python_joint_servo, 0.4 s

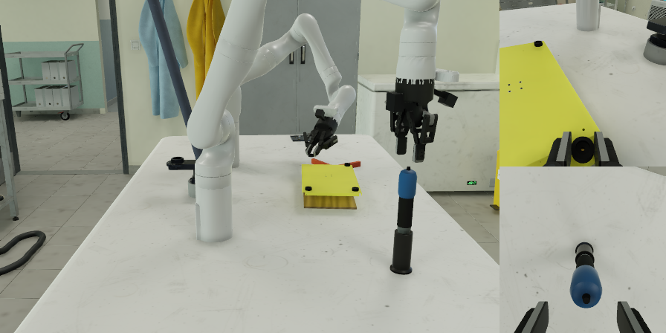R joints -30 24 -8 82 3 74 38, 488 -522 1037, 0 0 -100, 28 -96 0, 59. L joints -33 60 -36 105 -21 62 139, 368 174 860, -44 -77 -47, -87 49 0, 20. Camera 166 -1569 1303, -1 96 -28, 100 1 -1
right.servo_j([-0.524, 0.416, -0.144, 1.437, 0.056, 1.292, 0.659])
right.gripper.move(0.059)
left.servo_j([-0.578, 1.055, -0.621, 1.828, -0.364, 1.074, 2.422])
left.gripper.move(0.020)

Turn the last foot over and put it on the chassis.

left.servo_j([-0.552, 1.080, -0.635, 1.889, -0.382, 0.979, 2.436])
left.gripper.move(0.017)
